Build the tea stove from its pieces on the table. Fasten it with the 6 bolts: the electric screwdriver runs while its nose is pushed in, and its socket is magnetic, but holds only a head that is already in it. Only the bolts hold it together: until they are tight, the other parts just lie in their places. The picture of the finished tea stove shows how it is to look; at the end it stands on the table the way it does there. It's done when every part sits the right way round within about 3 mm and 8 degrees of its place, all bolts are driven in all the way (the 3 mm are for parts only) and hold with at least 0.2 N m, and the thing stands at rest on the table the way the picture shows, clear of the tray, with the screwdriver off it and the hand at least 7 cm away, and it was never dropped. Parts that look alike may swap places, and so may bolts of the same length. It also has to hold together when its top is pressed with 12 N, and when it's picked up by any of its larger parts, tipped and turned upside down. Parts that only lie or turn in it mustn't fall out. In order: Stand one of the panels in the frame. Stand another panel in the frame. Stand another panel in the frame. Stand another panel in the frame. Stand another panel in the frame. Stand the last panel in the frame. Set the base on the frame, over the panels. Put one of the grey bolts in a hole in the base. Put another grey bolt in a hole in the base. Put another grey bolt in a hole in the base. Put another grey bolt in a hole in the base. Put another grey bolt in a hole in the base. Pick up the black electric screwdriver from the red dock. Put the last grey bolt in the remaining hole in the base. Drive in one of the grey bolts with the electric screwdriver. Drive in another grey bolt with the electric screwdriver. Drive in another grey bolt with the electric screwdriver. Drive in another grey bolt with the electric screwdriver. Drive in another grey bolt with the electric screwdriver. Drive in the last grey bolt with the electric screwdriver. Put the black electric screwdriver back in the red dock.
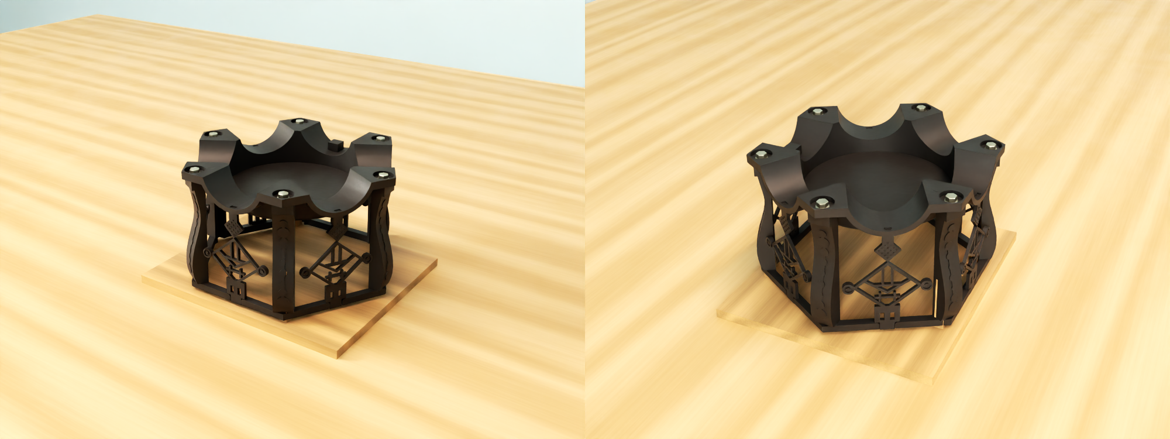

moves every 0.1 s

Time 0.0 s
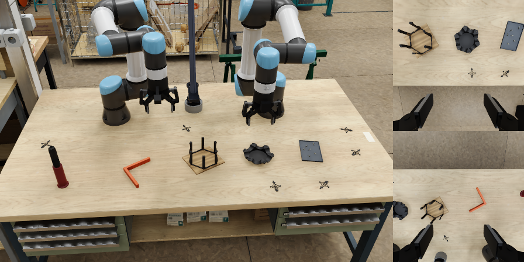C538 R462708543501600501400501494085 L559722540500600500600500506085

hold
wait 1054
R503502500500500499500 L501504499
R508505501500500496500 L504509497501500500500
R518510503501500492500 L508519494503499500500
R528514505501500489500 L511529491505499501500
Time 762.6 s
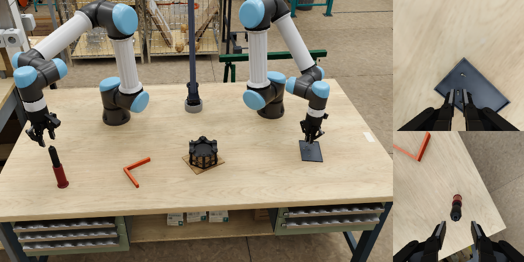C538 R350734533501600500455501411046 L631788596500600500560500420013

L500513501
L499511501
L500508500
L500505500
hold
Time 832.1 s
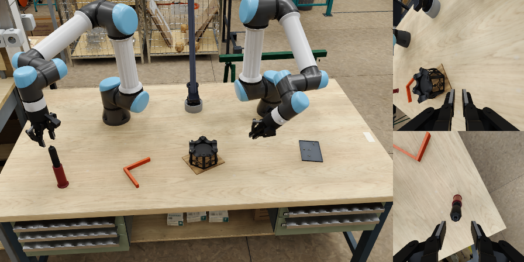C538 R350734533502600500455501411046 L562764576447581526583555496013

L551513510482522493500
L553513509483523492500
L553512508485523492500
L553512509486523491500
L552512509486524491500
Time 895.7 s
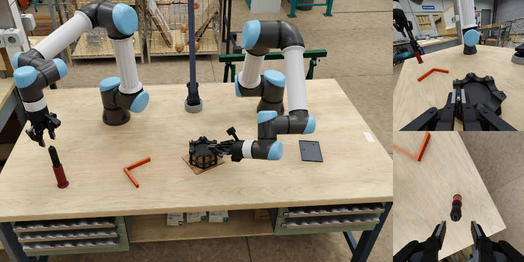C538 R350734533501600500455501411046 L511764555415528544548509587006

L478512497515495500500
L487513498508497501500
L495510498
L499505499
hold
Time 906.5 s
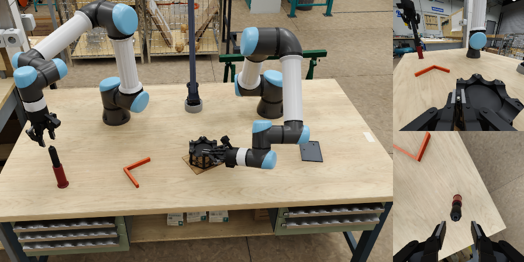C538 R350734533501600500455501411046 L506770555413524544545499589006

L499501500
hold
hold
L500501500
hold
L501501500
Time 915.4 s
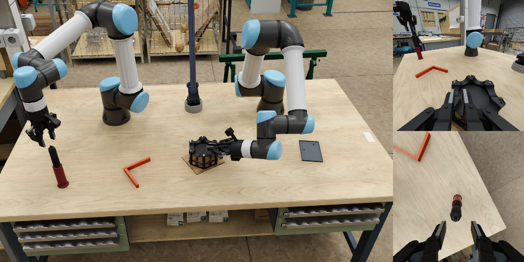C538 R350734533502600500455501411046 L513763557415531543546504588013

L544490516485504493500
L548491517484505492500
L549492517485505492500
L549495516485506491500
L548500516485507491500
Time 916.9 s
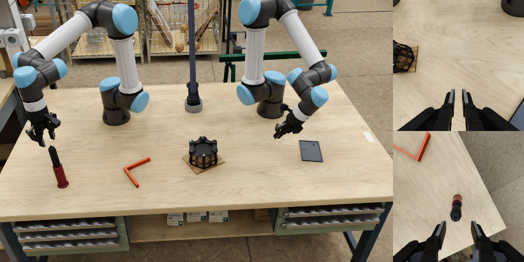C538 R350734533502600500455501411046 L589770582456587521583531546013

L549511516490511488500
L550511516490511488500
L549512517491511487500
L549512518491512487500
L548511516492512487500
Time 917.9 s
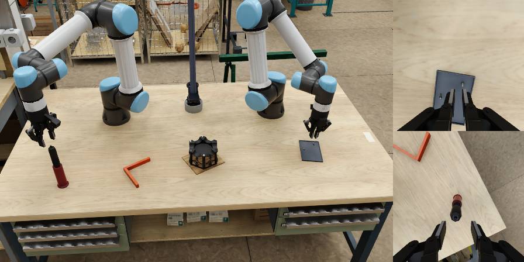C538 R350734533501600500455501411046 L637783599498600501600502504013

L507514502499502497500
L502509500
L501504500500500499500
hold
hold
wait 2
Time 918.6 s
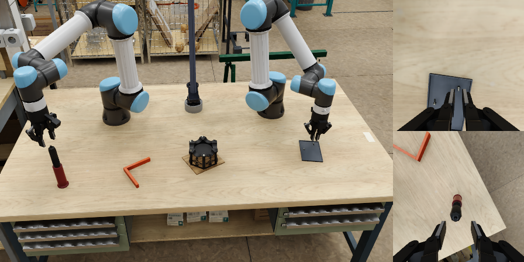C538 R350734533501600500455501411046 L639786599500600500600500503013

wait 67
L500503500
L500508502
L499512503
L499513502
L500511501
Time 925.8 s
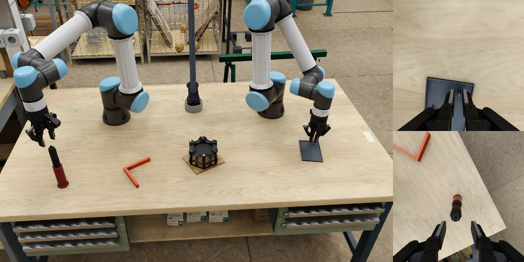C538 R350734533501600500455501411046 L638791600500600500600500503013

L501508501
L501505500
hold
hold
hold
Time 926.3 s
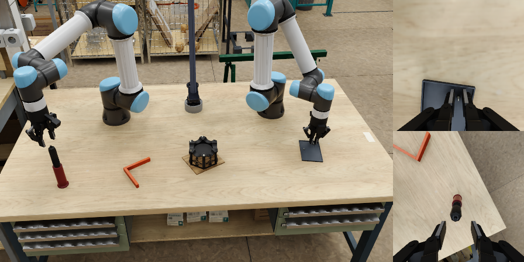C538 R350734533501600500455501411046 L639793600500600500600500503013

L500501500500500500493
L500498500
hold
L500502500
hold
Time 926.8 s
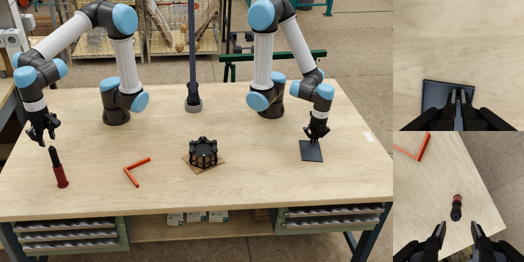C538 R350734533501600500455501411046 L639793600500600500600500503007

L499500498500500500497
L499501497500500500505
L499500497
L499501499500500500514
L500501499500500500507
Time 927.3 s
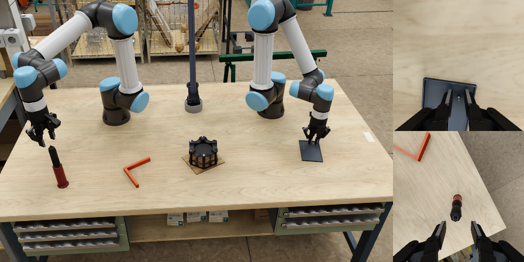C538 R350734533501600500455501411046 L638793599500600500600500503020

L500501500
hold
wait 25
L500501501
L500500503
L500500504
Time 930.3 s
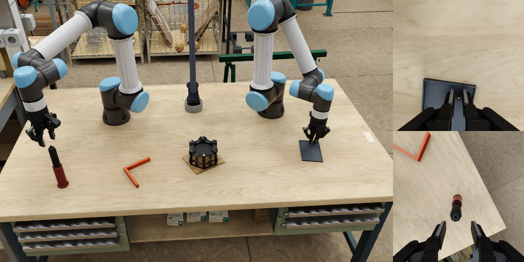C538 R350734533501600500455501411046 L638793599500600500600500503013

L500501503
hold
hold
L500501501500499500493
hold
hold
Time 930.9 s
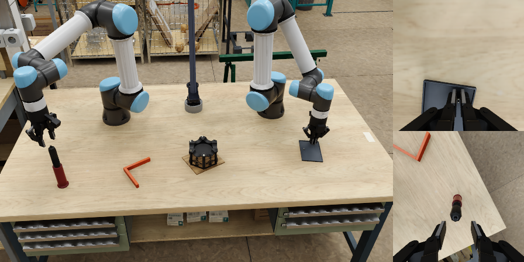C538 R350734533501600500455501411046 L638793600500600500600500504006

hold
hold
L500501500500500500497
hold
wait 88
R500501500500499500500 L499496499
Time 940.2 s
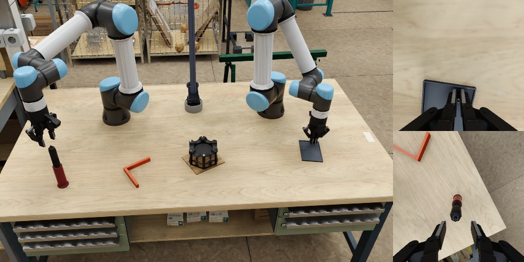C538 R350734533501600500455501411046 L638793600500600500600500504006

R500503501500497500500 L498490499
R500506502500495500500 L488485498502497503500
R500508502500492500500 L474483496503493508500
R500511502500489500500 L462485494504489512500
R500513503499486500503 L454489493506486514500
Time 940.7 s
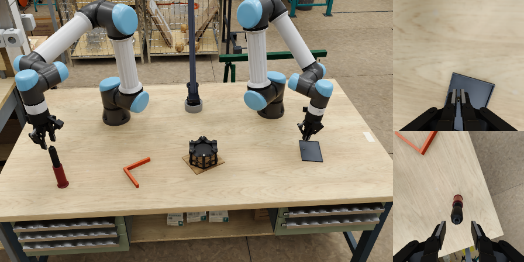C538 R350738534502600500469501405046 L626785598488599504598511517006

R500514503499487500500 L450491492508485515500
R501513502500490500494 L448491491508485516500
R501513501 L449490491509485516500
R500513501500498501500 L451489492510486516500
R500513501 L452489492510486516500
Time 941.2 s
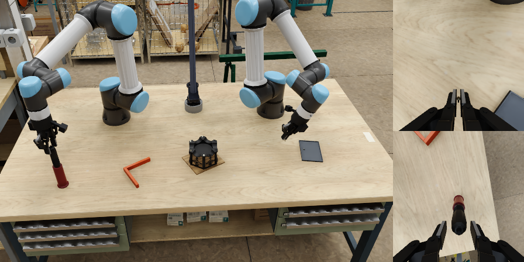C538 R350746535501600500481500402044 L598780594460591513584530546006

R500514500 L452489490511486515500
R499513500 L451489490512487515500
R499513500 L450490491513487515500
R499511500 L450490491514487515500
R500509500 L449490491514488515500
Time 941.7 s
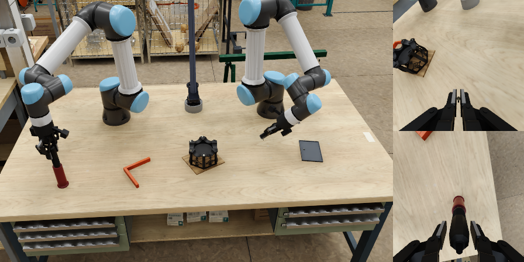C538 R350752535501600500481500402044 L571774589436574521561534571006

R500506500 L449490491515489514500
R500503500 L451489491515489514500
R500501500 L452489491516490514500
R500500500500500499470 L452489492516491514500
L450489492517491513500
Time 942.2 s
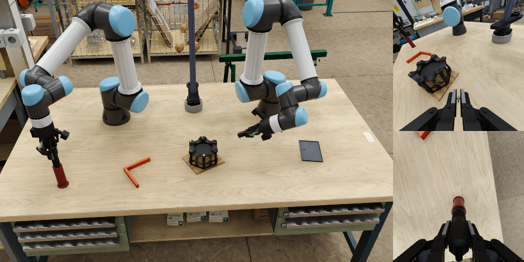C538 R350754535501600500481500402030 L547769585419552526543523587006

L450489492518492513500
R500501500 L453490491517493513500
L457491491516494512500
L466498492512496509500
L476507495508497506500
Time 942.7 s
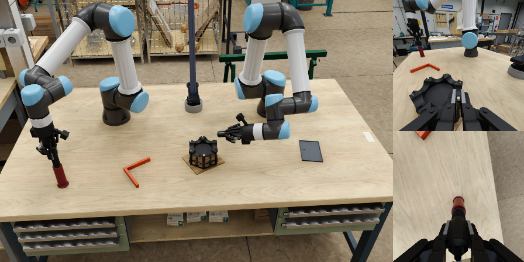C538 R350753535502600500481500402028 L523765581408528529531503595006

L486510497504498504500
L495509498
L499506499
hold
hold
hold
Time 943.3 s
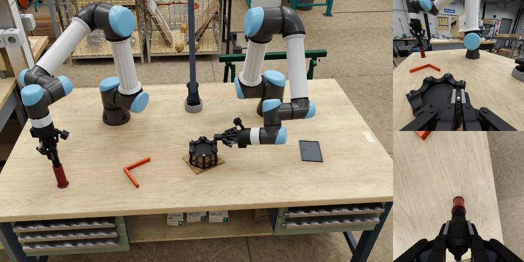C538 R350754535502600500481500402028 L520769580407524528529500596006

hold
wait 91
L500501500
L500502500
L500503500499500500500
L500503500
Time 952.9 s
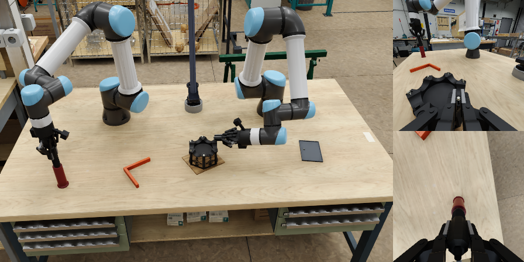C538 R350754535502600500481500402028 L520770580407524528529501596006

L500502500
L500502500
hold
L500501500
L500501500
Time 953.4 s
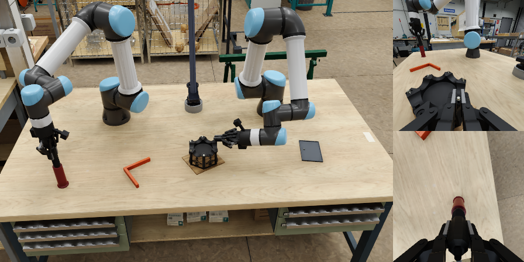C538 R350754535502600500481500402028 L520770580407524528529501596006

L500501501
L500501501
L500501500
L500501499
L501501500
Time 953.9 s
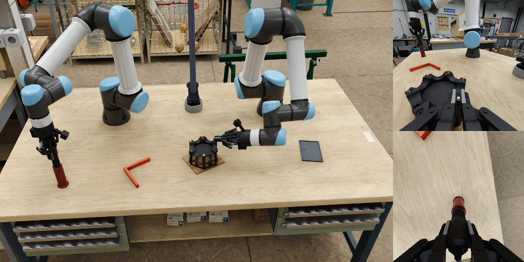C538 R350754535502600500481500402028 L520771580407524528529501596006

hold
L501500501
L500500501
L500500500
L500501500500500500500
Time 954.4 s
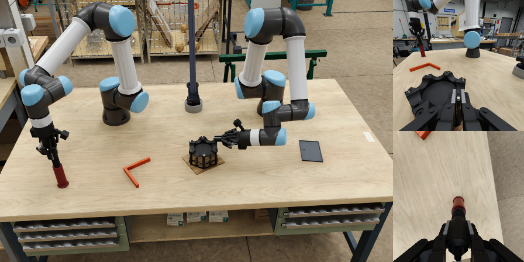C538 R350754535502600500481500402028 L520771580407524528529501596006

hold
hold
hold
hold
hold
